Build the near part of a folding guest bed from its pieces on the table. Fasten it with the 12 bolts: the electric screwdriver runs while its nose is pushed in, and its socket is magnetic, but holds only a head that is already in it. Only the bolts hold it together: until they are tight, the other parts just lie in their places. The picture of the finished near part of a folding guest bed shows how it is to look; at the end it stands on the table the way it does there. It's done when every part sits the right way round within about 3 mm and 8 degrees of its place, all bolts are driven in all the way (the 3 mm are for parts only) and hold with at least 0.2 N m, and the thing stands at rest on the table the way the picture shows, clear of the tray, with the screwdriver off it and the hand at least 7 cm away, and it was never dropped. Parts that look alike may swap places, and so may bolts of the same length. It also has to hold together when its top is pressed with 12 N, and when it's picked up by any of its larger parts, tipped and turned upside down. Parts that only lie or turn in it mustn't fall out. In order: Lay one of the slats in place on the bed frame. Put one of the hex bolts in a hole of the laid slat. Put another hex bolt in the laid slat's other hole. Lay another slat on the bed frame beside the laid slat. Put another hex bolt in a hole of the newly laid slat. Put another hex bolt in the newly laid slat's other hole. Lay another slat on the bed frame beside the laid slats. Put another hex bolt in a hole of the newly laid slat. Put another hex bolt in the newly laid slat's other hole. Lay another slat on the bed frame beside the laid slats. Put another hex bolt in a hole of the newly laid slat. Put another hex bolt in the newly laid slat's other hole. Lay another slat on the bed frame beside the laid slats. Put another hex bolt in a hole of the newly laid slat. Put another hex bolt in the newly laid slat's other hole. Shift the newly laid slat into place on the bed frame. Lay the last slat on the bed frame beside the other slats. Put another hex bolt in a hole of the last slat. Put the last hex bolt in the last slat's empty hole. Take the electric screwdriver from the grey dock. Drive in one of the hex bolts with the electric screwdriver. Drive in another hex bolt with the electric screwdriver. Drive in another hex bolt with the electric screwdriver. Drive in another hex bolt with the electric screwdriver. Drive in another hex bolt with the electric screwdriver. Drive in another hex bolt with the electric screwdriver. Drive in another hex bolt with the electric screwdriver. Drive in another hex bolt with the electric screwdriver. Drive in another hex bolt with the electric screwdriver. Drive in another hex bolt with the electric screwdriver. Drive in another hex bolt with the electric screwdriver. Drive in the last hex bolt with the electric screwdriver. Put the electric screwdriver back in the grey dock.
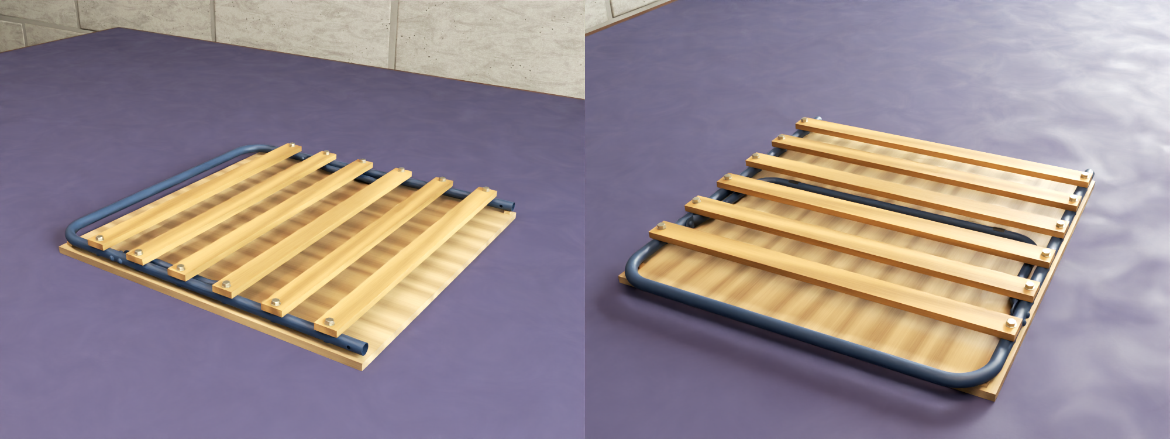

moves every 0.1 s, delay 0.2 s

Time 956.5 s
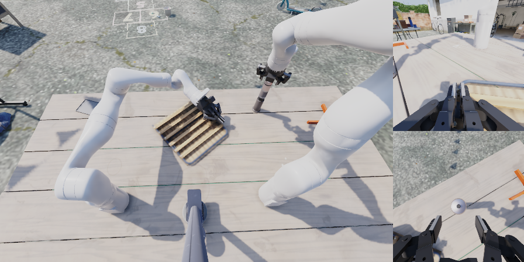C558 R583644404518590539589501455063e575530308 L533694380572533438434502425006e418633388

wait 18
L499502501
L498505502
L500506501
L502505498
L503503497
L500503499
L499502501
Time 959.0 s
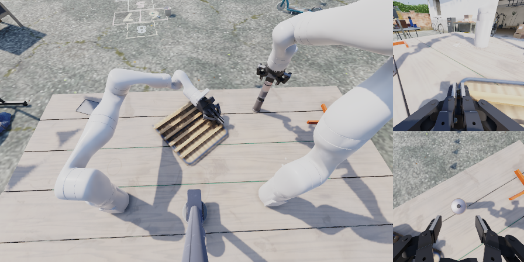C558 R583644404518590539589501455063e575530309 L533696380572533438434502425006e419634388

hold
hold
hold
hold
hold
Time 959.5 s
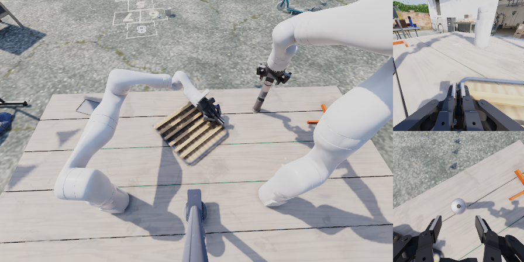C558 R583644404518590539589501455063e575530309 L533696380572533439434502425006e419634388

hold
hold
hold
hold
hold
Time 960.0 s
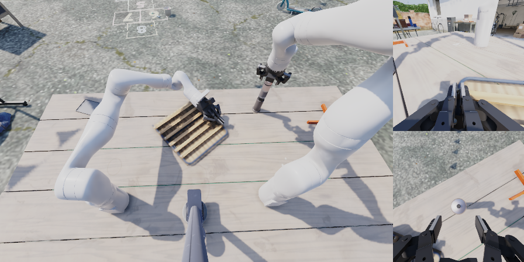C558 R583644404518590539589501455063e575530309 L533696380572533439434502424006e419634388

hold
hold
hold
hold
hold
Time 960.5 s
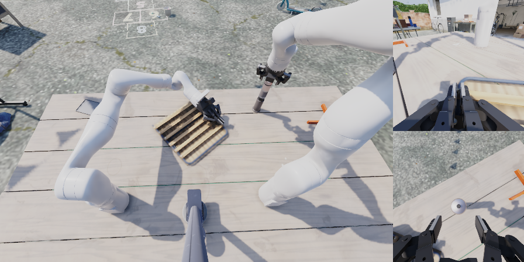C558 R583644404518590539589501455063e575530309 L533696380572533439434502424006e419634388

hold
hold
hold
hold
hold
